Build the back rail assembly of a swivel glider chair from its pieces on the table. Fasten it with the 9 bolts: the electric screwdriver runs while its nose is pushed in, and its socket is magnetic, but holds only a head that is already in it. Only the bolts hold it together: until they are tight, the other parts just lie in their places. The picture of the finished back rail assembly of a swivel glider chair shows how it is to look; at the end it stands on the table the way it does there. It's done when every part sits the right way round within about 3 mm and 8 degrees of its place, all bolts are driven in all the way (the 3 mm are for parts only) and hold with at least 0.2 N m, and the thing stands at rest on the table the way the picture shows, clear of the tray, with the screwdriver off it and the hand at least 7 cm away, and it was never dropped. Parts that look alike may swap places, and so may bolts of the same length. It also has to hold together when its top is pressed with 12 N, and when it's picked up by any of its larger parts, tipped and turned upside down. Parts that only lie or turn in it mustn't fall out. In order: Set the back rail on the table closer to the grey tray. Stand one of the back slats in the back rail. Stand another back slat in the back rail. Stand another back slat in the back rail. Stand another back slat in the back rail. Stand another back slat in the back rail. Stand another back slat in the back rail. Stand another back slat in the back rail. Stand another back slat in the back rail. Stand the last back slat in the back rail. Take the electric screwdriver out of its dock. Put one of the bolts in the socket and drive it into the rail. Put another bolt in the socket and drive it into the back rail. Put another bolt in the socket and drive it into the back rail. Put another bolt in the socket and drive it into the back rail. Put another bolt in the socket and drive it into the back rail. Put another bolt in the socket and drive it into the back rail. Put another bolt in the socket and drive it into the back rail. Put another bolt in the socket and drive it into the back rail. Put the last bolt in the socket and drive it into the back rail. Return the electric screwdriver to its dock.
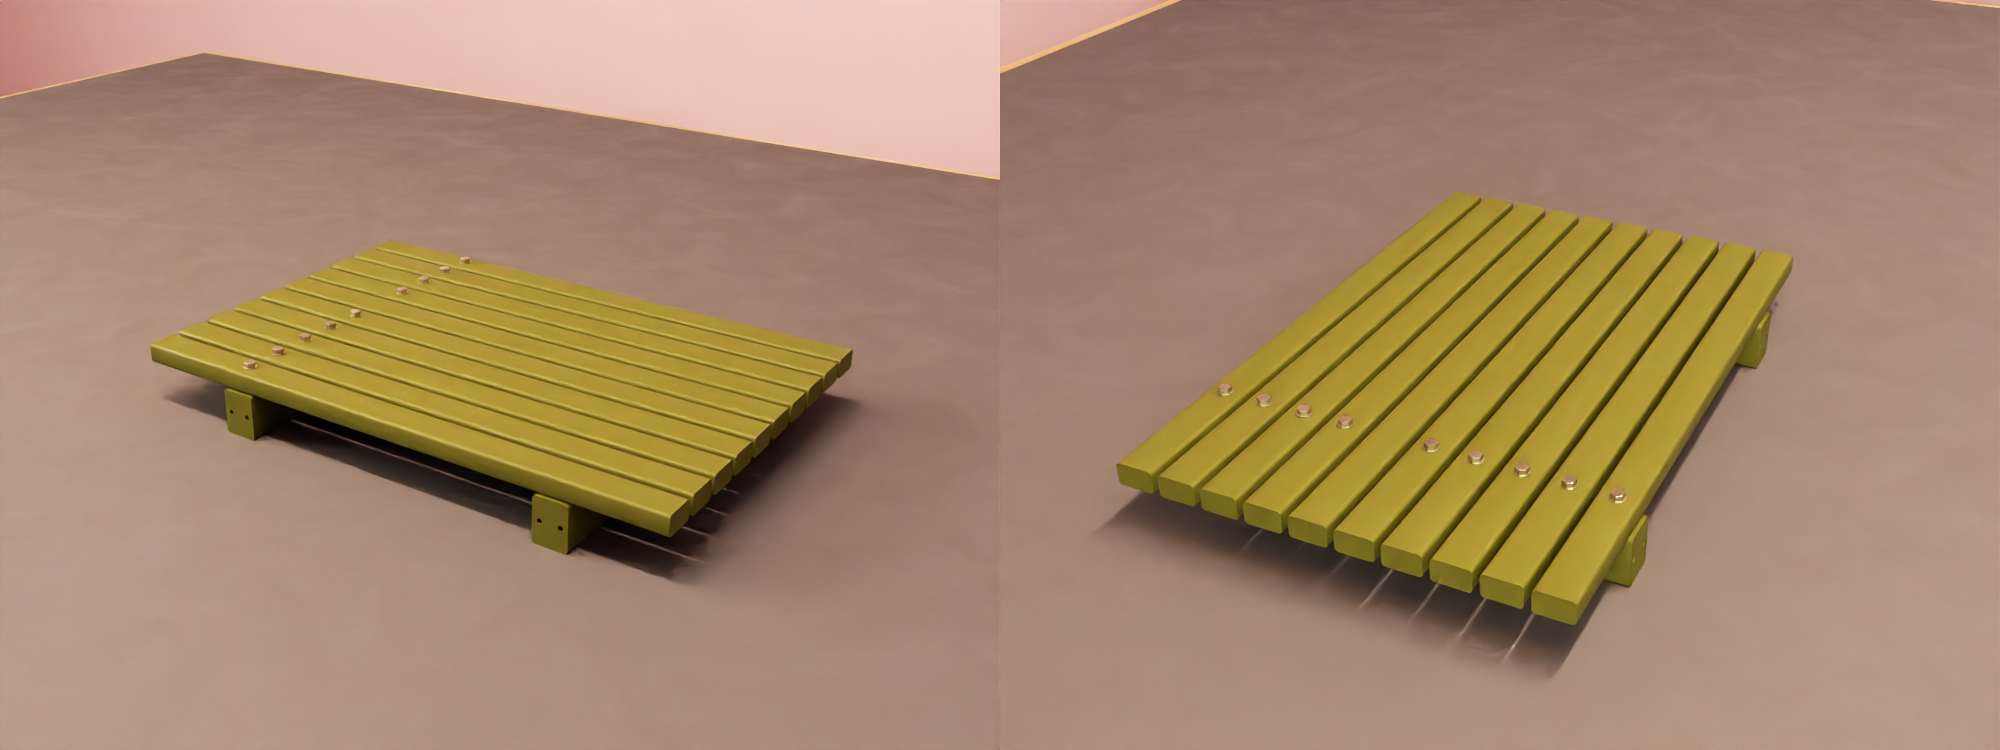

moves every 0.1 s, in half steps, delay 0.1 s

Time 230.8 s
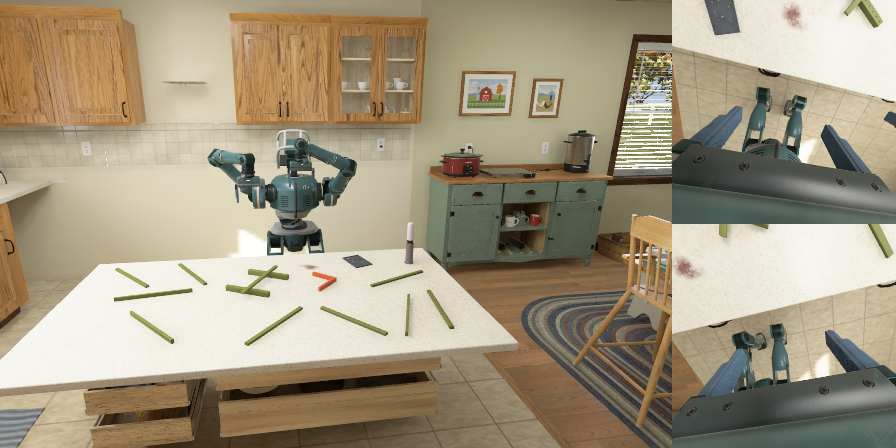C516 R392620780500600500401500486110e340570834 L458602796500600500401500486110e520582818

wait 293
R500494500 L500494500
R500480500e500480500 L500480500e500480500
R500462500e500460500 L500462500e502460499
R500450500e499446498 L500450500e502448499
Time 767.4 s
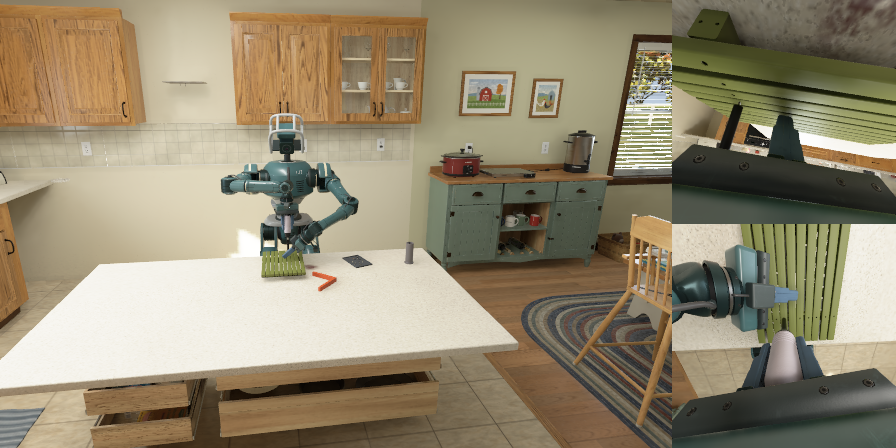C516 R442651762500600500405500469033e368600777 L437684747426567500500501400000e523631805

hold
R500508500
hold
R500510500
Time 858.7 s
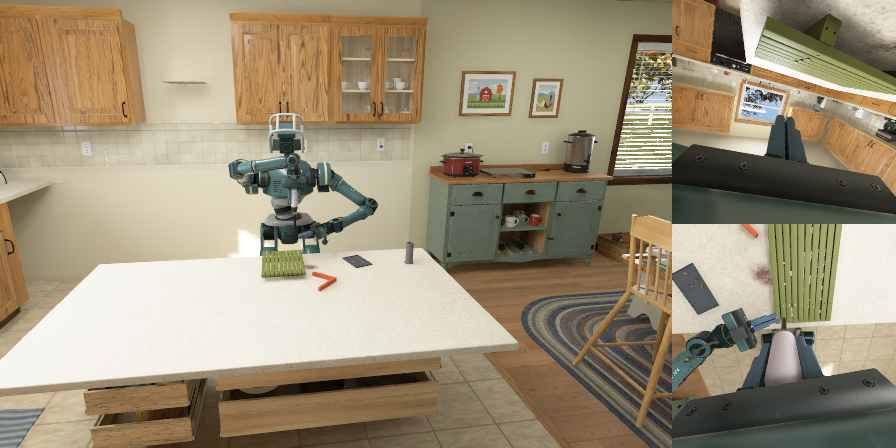C516 R451619766499600500405499469033e379579781 L452663767409512461539501408002e551646845

R500496500 L487502495
hold
hold
hold
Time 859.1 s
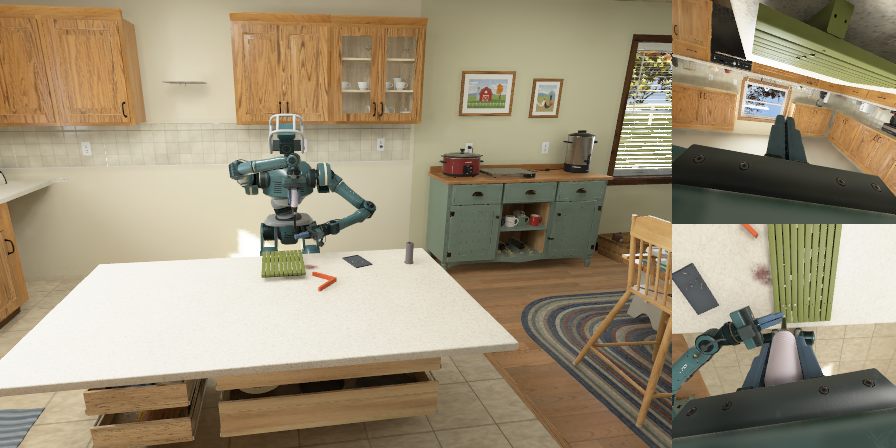C516 R451618766500600500405499469033e379579781 L450663766409511461539500408002e550646844

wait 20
R501508502
R499520503
R497528503
R496526502
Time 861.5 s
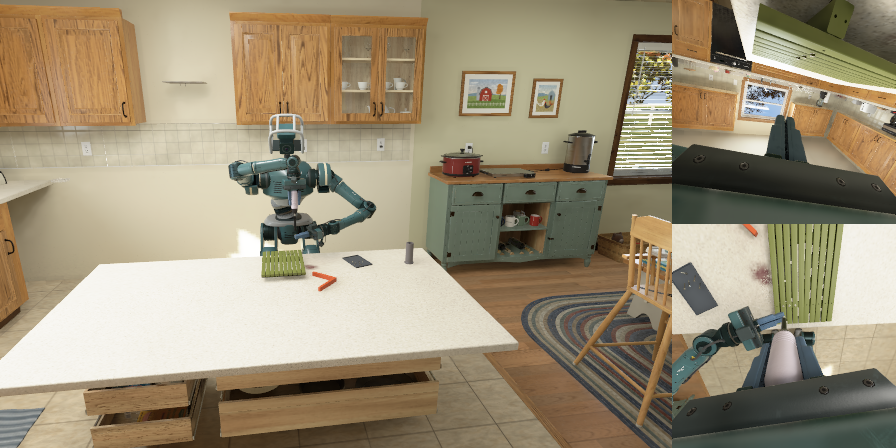C516 R451623767500600500405499469033e378581780 L450663766409511461539500408002e550646844

R498522501
R500518500 L500498500
R500514500
R500512500
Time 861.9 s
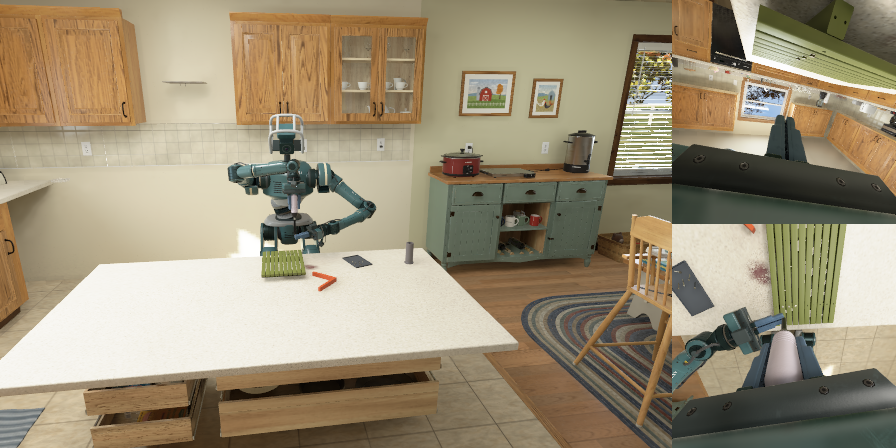C516 R451626767500600500405500469033e377583779 L451664766409512461539500408002e550646843

R500514500
R500514500
R500512500
hold
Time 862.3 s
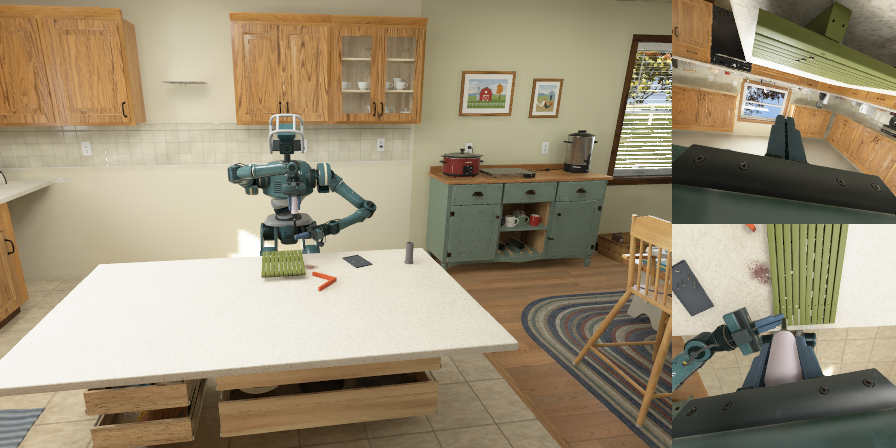C516 R451627767500600500405500469033e377584779 L450664766409513461539500408002e550646843

hold
hold
R500500500
R500494500500502500500
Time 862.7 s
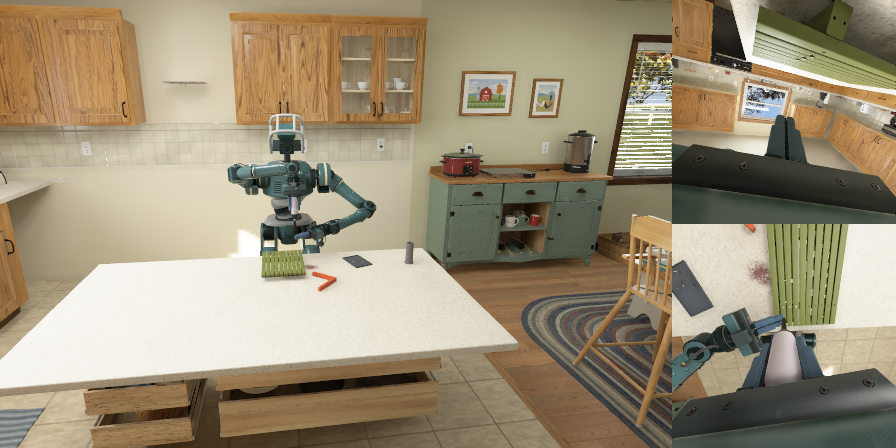C516 R451627766500600499405500469033e377584779 L450663766409512461539500408002e550646843

R500492500
R501494502
L500500500500500500500
hold
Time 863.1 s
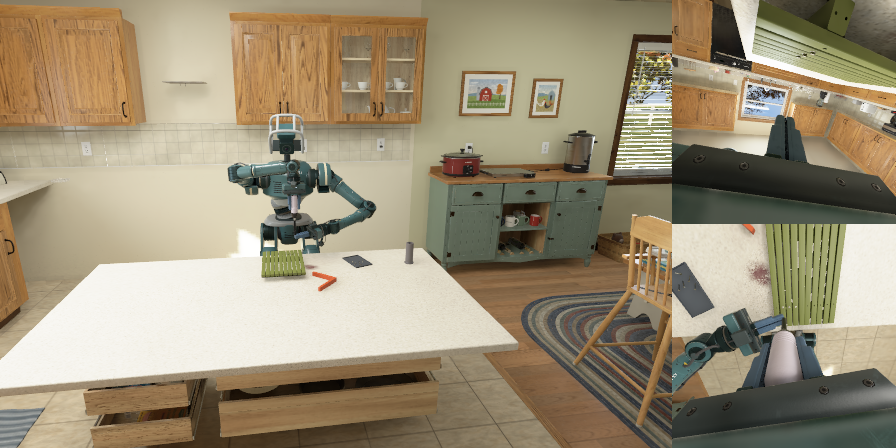C516 R451626767500600499405499470033e377583779 L450663766409511461539500408002e550646843

hold
R500498500
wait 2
L500502500500500500514
L500502500500500500511
hold
